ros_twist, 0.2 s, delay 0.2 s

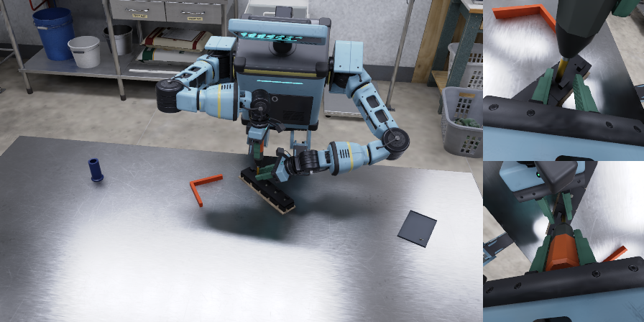R 370 -52 161, 1 0 -100, 99 -17 1, 33. L 365 -43 53, -14 -85 -50, -99 17 0, 33. Base. Camera 1673 74 1133, -78 -11 -61, -14 99 0

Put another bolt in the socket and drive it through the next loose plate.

right_twist: {linear: {x: 0.001, y: 0.000, z: -0.002}, angular: {x: 0.00, y: 0.00, z: 0.00}}
right_gripper: {position: 0.000}
left_twist: {linear: {x: -0.003, y: 0.000, z: 0.000}, angular: {x: 0.00, y: 0.00, z: 0.00}}
left_gripper: {position: 0.033}
cmd_vel: {linear: {x: 0.000, y: 0.000}, angular: {z: 0.00}}
